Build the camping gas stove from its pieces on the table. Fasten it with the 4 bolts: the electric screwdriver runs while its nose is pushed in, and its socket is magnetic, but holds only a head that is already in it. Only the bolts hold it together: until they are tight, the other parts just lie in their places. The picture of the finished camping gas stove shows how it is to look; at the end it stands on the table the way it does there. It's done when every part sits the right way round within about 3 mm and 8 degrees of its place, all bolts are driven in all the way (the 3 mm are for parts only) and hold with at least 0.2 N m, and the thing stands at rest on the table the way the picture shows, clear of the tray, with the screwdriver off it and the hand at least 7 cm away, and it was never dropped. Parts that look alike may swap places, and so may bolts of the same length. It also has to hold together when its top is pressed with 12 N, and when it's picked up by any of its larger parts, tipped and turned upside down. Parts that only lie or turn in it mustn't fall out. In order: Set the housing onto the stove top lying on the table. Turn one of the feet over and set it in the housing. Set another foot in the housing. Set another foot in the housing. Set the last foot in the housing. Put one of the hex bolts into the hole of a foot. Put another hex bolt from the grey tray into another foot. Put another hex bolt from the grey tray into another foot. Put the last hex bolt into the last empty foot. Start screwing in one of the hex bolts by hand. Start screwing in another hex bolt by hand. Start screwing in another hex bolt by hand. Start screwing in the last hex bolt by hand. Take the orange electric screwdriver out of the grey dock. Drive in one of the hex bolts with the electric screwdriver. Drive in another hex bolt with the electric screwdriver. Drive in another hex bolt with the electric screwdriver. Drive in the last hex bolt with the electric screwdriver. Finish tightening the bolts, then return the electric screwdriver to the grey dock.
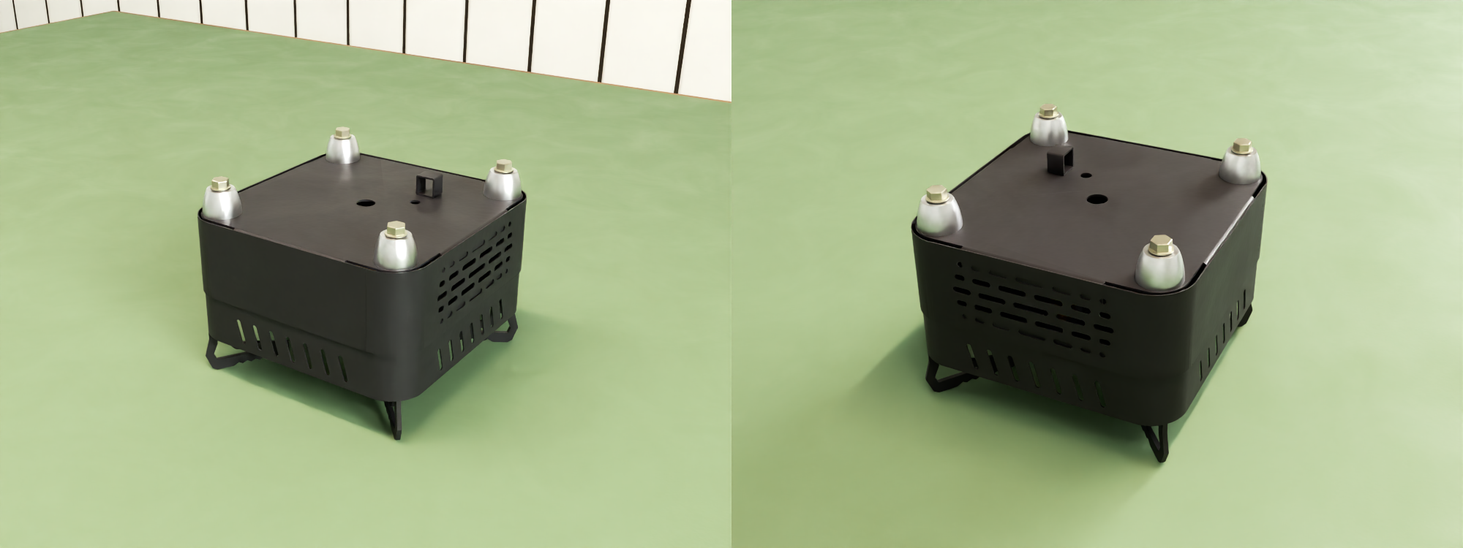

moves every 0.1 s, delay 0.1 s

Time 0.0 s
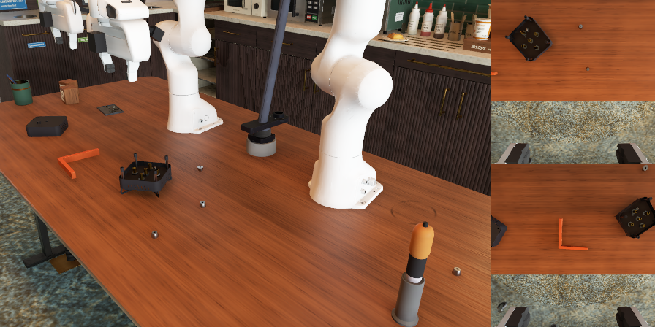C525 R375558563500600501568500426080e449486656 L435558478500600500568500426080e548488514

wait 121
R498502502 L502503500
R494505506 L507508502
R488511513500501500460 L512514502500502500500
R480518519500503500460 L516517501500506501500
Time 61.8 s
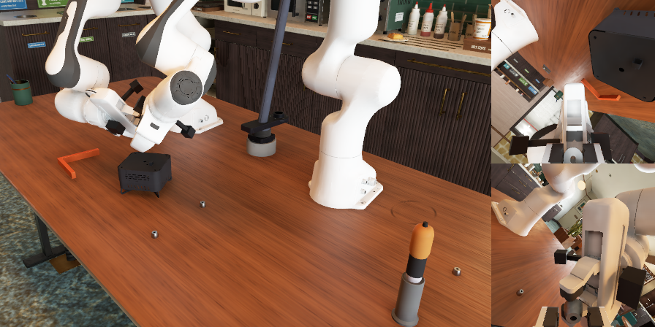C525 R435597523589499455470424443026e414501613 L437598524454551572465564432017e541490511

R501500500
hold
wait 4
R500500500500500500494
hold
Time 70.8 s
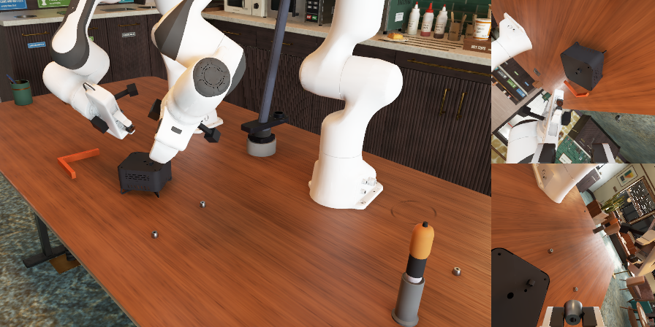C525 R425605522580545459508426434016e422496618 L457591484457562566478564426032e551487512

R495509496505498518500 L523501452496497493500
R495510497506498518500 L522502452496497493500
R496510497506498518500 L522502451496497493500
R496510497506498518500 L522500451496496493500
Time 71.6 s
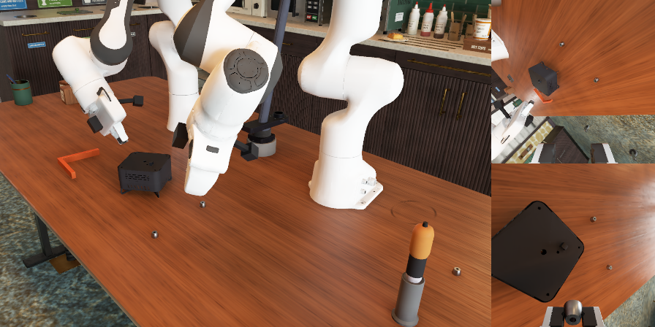C525 R420613519547585476547453425016e428495616 L478591443465576554498557418032e552489501

R497511498506497518500 L534503458496496493500
R497512498506496517500 L538502462496496493500
R497512498507496517500 L540501466496496494500
R497512499508496517500 L543502469495496494500
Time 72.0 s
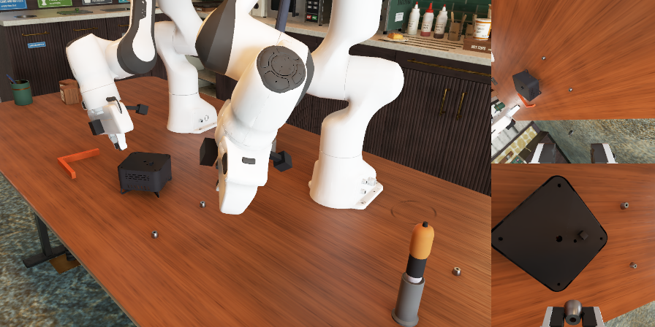C525 R418618518525596487560474425016e431496613 L494592426469582548509552415032e554490497

R498511500507496517500 L545504473495496494500
R498512501507497516500 L546503477496496494500
R498512500506497513500 L548503483496496494500
R498512500504498508500 L549505488495495494500
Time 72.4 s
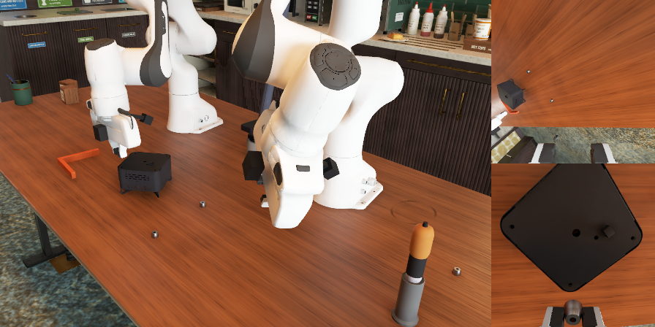C525 R417623518502600498568497427016e434498608 L514593416474588540518546413032e557489496

R499511501 L550506493495495494500
R500506501500500501500 L551506497495496494500
L551504501495496494500
L550504504496495494500
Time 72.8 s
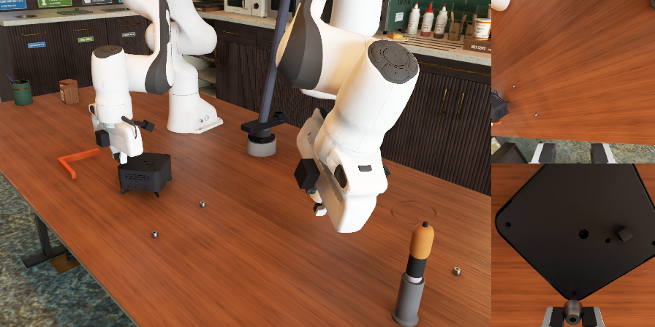C525 R417626518499600499568500427016e435500607 L536595415479592532528537412032e562488501

R500500500 L550504506495495494500
L551506510495495494500
L551505513495496495500
L549506516495496495500
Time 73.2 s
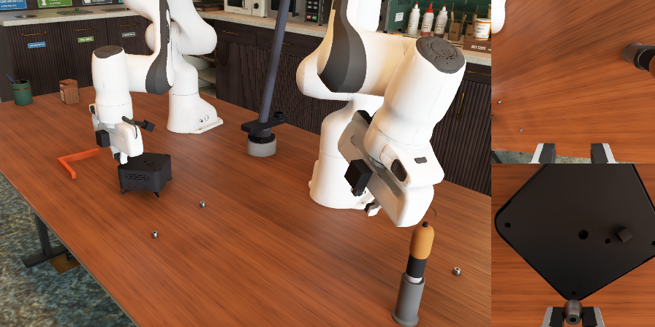C525 R417626518499600499568500427016e434500607 L558598419484596524537529412032e566486509

L548507517495495494500
L548509517495495494500
L550510515495495495500e502500513
L549513513495495495500
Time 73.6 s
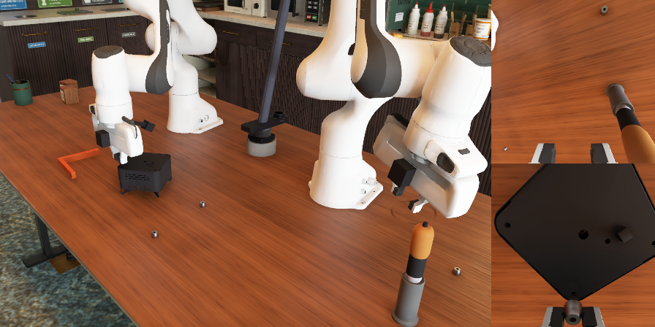C525 R417626518499600499568500427016e434500607 L576601425489598517545520413032e568486515

L547517513495495495500
L545522515495495495500
L544526515494495495500
L541531512494495496500
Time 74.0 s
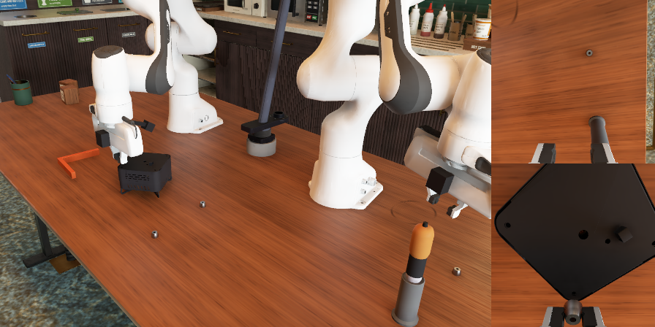C525 R417626518499600499568500427016e434500607 L599610432495600507553509416032e570486515

L538536510495495496500
L532543509496496496500
L524546507497497497500
L514543505498498498500
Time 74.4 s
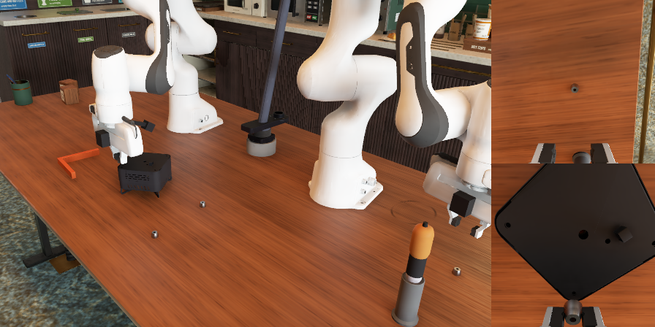C525 R417626518499600499568500427016e434500607 L613627435499600501558502419032e575489498

L507536502
L503526501
L501517501
L500507500
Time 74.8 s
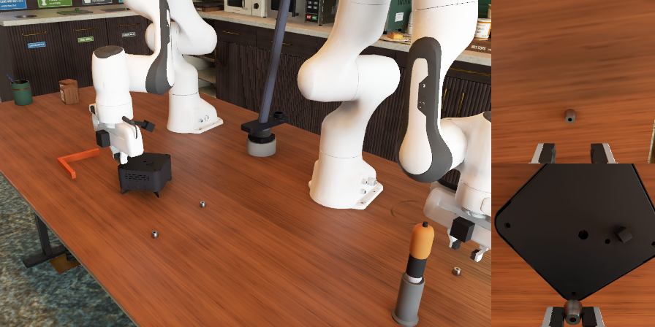C525 R417626518499600499568500427016e435500607 L615638436499600500559501419032e577494486

hold
L500500499
hold
hold
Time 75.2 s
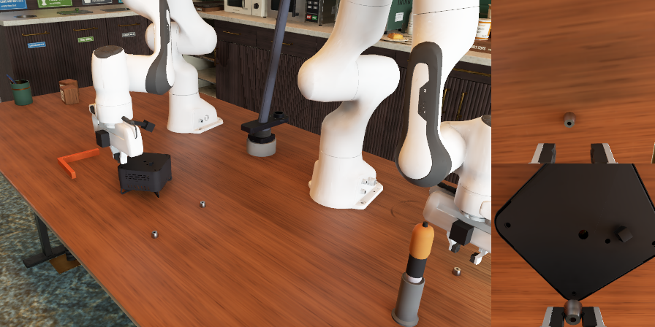C525 R417626518499600499568500427016e434500607 L615639436500600500559500419032e578495484

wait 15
R500503500
R501506499
R501507500
R501505500
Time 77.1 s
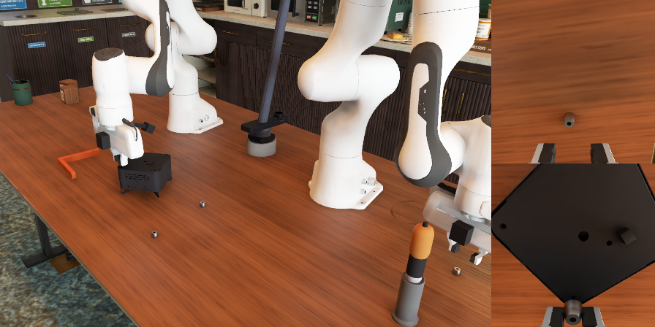C525 R417628518499600499568500427016e434501605 L615639436500600500559500419032e578495484

R500504500
R500504501
R500503500
R501502500
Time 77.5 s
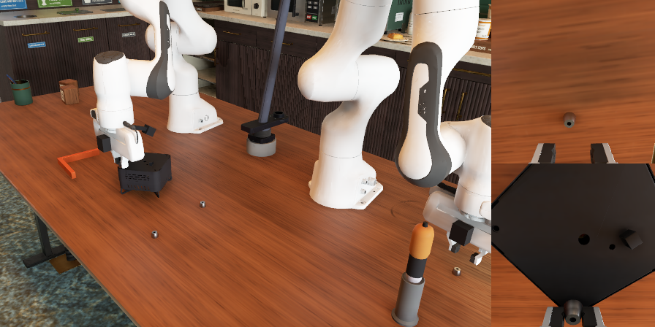C525 R417629518499600499568500427016e434501604 L615639436500600500559500419032e578495484

R501501500
hold
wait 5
R500500500500500501515
R500500500500500501512
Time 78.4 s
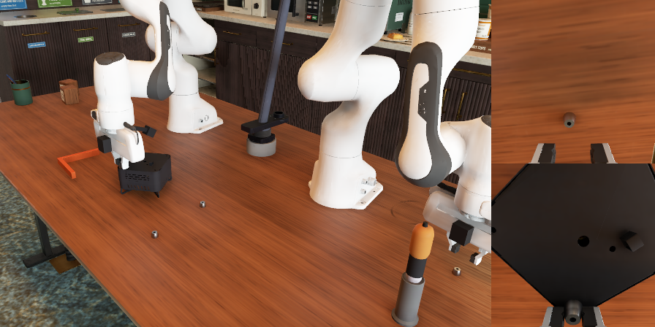C525 R418630518499600499568500427016e434501604 L615639436500600500559500419032e578495484

hold
hold
R500499500
R501495500
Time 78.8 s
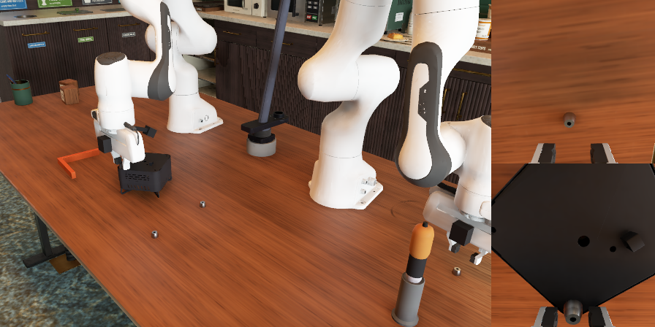C525 R418630518498600499568501427028e435501604 L615639436500600500559500419032e578495484

R501489500
R500483499
R499480499
R499483500
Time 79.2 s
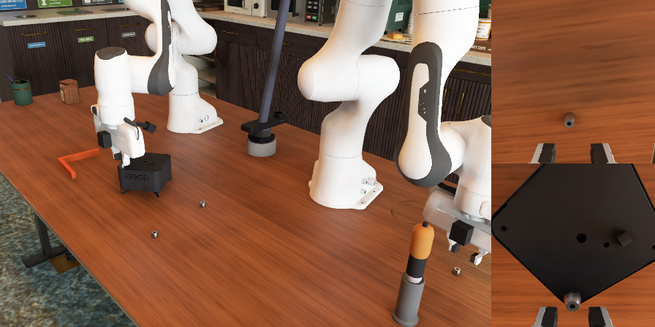C525 R418624518498600499568500427028e435499608 L615639436500600500559500419032e578495484

R500489500
R500495500
R500498500
hold
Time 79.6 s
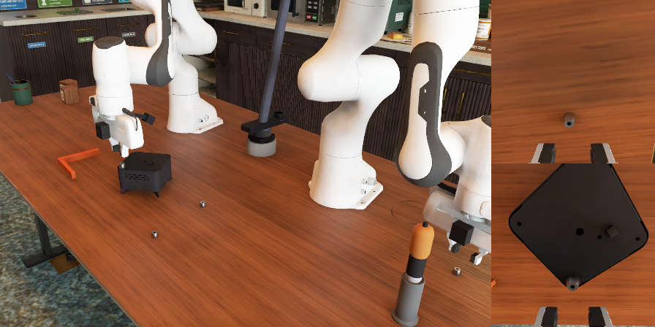C525 R418620518498600499568501427028e435497610 L615639436500600500559500419032e578495484

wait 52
L500501500
L500505501
L499510501
L498514501
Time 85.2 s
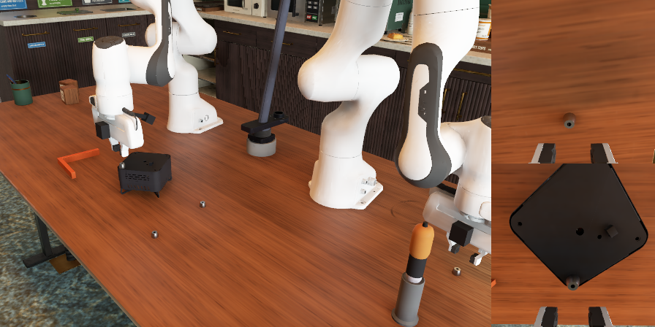C525 R418620518498600499568501427028e435497610 L615641436500600500559500419032e578496482

L498516501
L499515501
L499512501
L499508501
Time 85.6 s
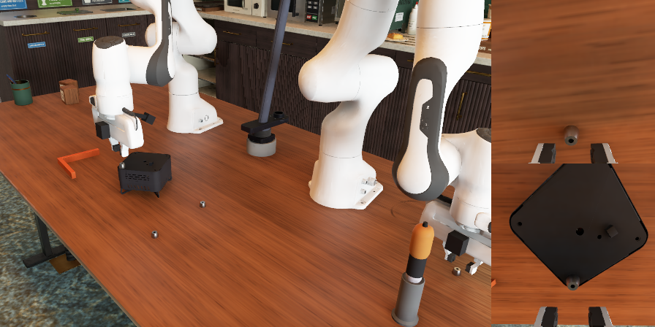C525 R418620518498600499568501427028e435497610 L614647437500600500559500419032e581499478

L500505501
L500504500
L499503500
L499502500
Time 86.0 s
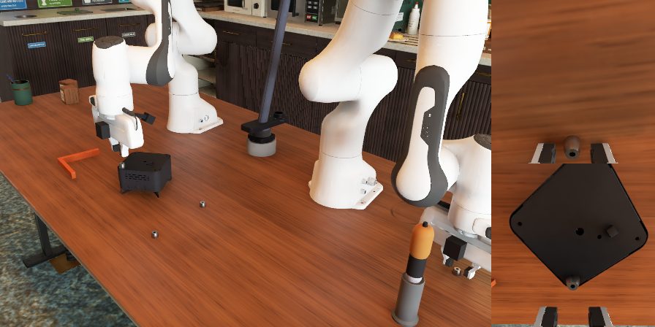C525 R418620518498600499568501427028e435497610 L614649437500600500559500419032e582501475

L500501500
L500501500
hold
hold
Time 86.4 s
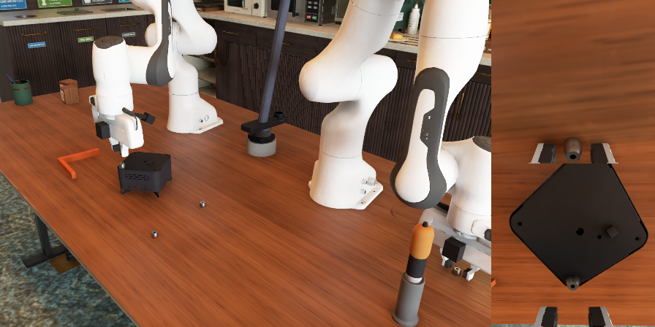C525 R418620518498600499568501427028e435497610 L614650437500600500559500419032e583501475

L500500500500499500494
hold
hold
L500500500500501500494
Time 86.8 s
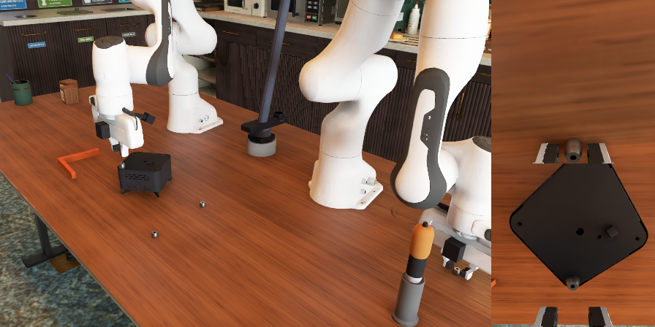C525 R418620518498600499568501427028e435497610 L614650437500600500559500420026e583501475

hold
L500500500500500500494
hold
L500500500500500500494
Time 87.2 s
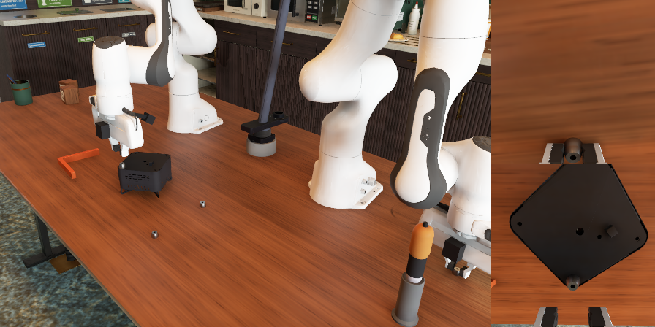C525 R418620518498600499568501427028e435497610 L614650437500600500559500419017e583501475

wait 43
R499498500 L500498500
R497493502 L500491500
R491488505 L500481499
R479485512 L499468498
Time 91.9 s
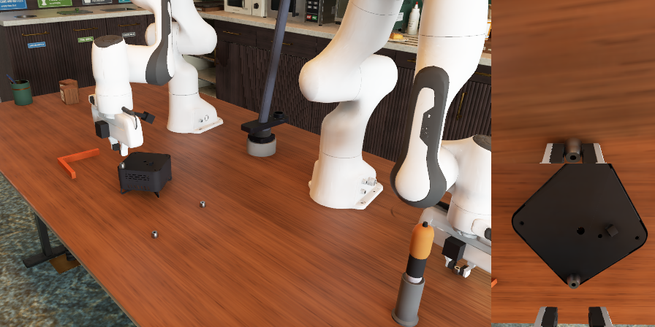C525 R417619518498600499568501427028e435497611 L614649437500600500559500419016e582500476

R467485518 L498458499500501500500
R461486521500500499500 L496451499500502500500
R460489523 L492451500500503500500
R459491524 L487451498500505500500
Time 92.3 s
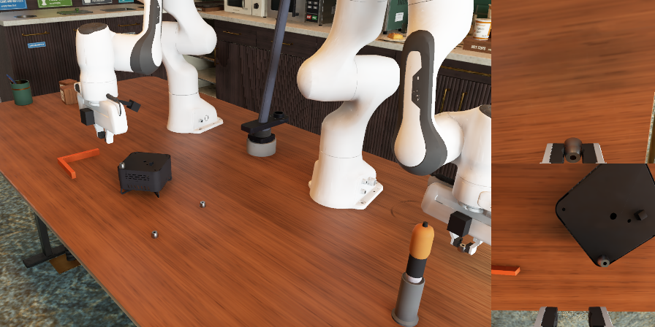C525 R405613525499600499568500427028e433494618 L613632436500600500558500418016e575491493

R458492524 L483452496500506500500
R458494525 L478453494500506500500
R459496525501500500500 L473456493501506501500e488499545
R457497526 L468458491501506501500
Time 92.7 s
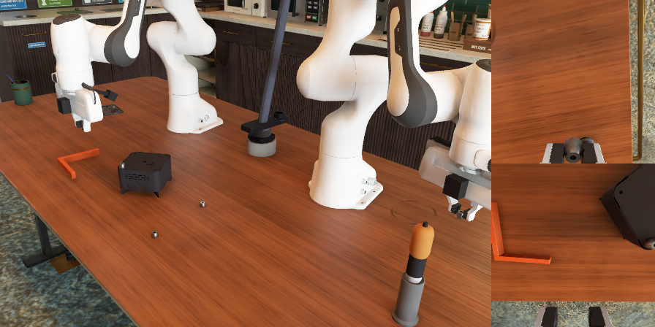C525 R387609536500600499569500427028e430492624 L606611435501600499551499414016e572486519

R458497525501501500500 L463461488501506500500
R462497522 L459467484500506500500
R469497517 L457474483500507501500
R477498512 L455479484500507501500
